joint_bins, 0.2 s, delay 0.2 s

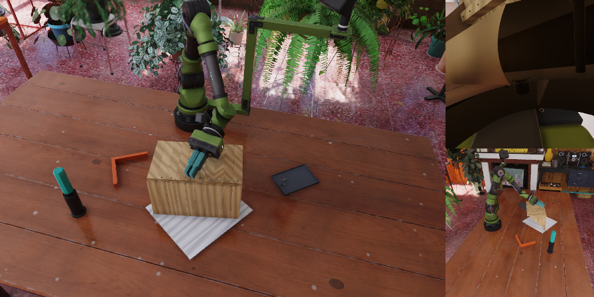R joints -30 16 8 126 -129 61 -54, 458 150 202, 92 -20 -34, 22 98 1, 6. Camera 1028 377 887, -70 -17 -70, -25 97 2

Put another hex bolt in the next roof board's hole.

128 130 128 128 127 130 130 0
